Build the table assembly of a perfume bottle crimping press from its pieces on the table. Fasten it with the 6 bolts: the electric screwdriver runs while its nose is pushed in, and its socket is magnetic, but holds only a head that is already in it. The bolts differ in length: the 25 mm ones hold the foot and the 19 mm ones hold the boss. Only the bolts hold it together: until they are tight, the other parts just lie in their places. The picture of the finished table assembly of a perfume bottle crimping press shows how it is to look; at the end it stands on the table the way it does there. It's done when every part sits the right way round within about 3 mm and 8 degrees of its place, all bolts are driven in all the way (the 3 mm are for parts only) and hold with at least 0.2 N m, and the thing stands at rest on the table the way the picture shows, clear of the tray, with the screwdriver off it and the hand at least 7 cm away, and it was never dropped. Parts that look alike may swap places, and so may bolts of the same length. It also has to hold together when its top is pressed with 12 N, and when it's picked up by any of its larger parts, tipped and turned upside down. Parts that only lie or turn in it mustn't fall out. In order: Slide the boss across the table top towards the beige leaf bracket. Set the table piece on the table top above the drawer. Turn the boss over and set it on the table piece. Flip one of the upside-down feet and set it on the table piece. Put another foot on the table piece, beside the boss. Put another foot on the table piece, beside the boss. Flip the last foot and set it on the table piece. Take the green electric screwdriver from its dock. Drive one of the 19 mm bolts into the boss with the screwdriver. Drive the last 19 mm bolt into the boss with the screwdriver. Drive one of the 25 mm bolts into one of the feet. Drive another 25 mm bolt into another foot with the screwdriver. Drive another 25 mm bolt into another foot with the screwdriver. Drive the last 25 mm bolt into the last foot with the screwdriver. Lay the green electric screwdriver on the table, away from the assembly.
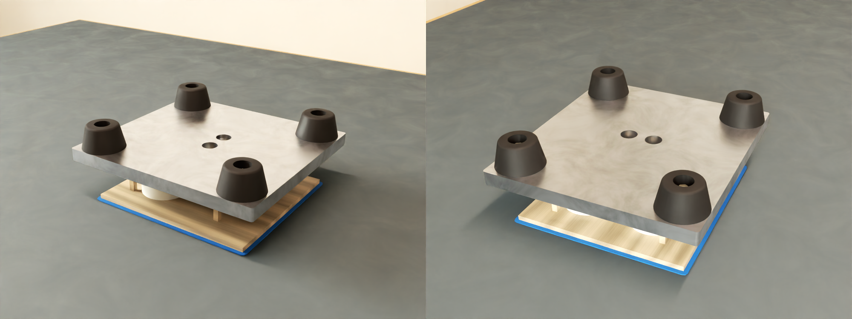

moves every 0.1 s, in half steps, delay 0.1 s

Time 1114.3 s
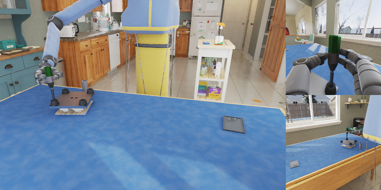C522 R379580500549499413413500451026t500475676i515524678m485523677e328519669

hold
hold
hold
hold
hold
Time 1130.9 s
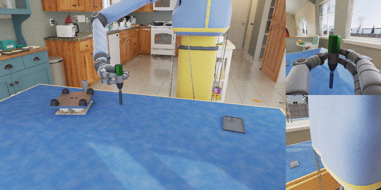C522 R473569468548499413413500452026t500475676i515523678m485523677e421513640

hold
hold
hold
hold
hold
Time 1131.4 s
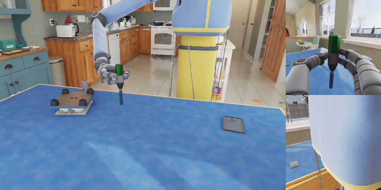C522 R473569468548499413413500452026t500475676i515523678m485523677e421513640

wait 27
Rm500478491
hold
hold
hold
Rt500529487
hold
hold
hold
hold
hold
hold
R509496501498498506500
R521500498496496519500
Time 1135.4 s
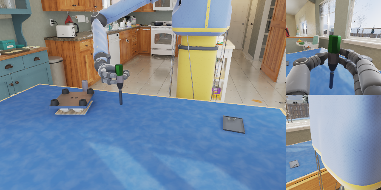C522 R474569468549500413413498451026t500475676i515523678m485523677e420513640

R536504493494494533500
R549508492491490545500
R556510493489488551500
R556512493489486551500e494472462
R555512494489482551500
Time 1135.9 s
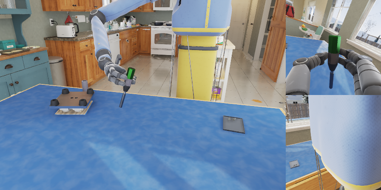C522 R486573465554513417426461446026t500475676i515523678m485523677e419507633

R552512492488480553500
R549512492488480553500
R549510492488478550500
R552508492487476547500
R552508492485474546500e505470447
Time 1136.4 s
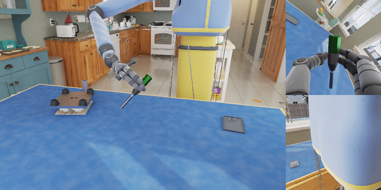C522 R500578463559529425463427442026t500475676i515523678m485523677e419501622

R551508494484474547500
R548508494484472547500
R549510495485470546500
R546508493485470543500
R546506493485470543500e515468440
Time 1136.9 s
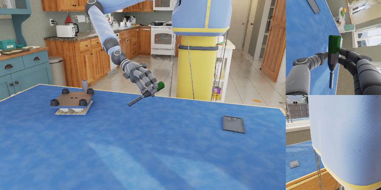C522 R512583461562544435512413452026t500475676i515523678m485523677e421493609

R545506492483468542500
R545506492483466542500
R543508493484466540500
R545506492484466540500e525462435
R543506493483464539500
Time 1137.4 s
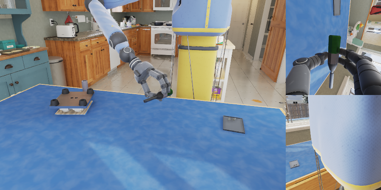C522 R523586459561558446556420477026t500475676i515523678m485523677e426484593

R543504493483464539500
R544508496484462537500
R543504493484462537500e537460433
R542506495485462536500
R542506492483460535500
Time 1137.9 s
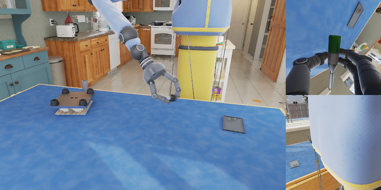C522 R534589457556570456581444514026t500475676i515523678m485523677e435474576

R541508494483460535500e545462434
R541506494483460535500
R542506495486458534500
R542506495486458534500
R541504494486458531500e561460435
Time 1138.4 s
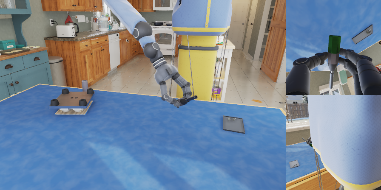C522 R545593455548581465581475553025t500475676i515523678m485523677e448463559

R541506494486458531500
R542506495487456533500m500478492
R541508497487456533500
R541506497488456531500e561490454
R541504497488456531500
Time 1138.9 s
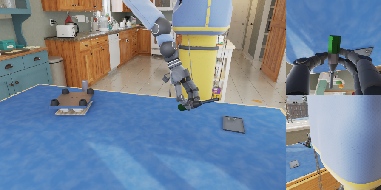C522 R555596454536589472555504583025t500475676i515523678m485523677e465454544

R541508497488456531500e564498457
R542502492490454529500e559510463
R542510495491454530500e557524466
R543510498491454530500
R542500492491454530500e572498462
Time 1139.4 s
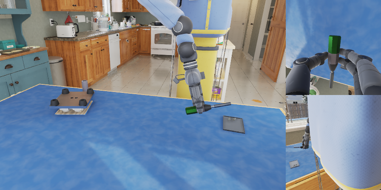C522 R565600452522595476511522597026t500476676i515523678m485523677e481455534

R542502492494454530500e573506465
R540512498494456530500e570518468
R540510498494456530500e571518471
R539504496496454531500
R541506497498454530500e578512471
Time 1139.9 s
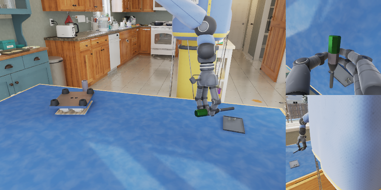C522 R575603450505597476463524590026t500476676i515523678m485523677e501455526

R541506497498454530500e576520475
R537512499498454530500e574530478
R540512498498454530500e579528481
R540508498498456530500e573532485
R538510497500458529500
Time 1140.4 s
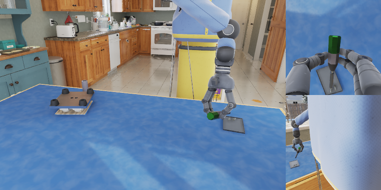C522 R584606449489596473424509564026t500475676i515523678m485523677e520460521

R531516497500466524500e570522490
R518526498498482513500
R508534503499494504500e513548502
R502514501
hold
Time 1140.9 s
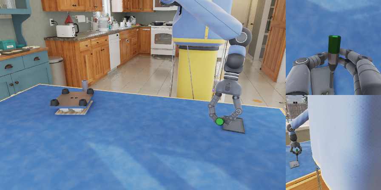C522 R588613449483594471414500551026t500475676i515523678m485523677e528467519

hold
hold
hold
hold
hold
hold
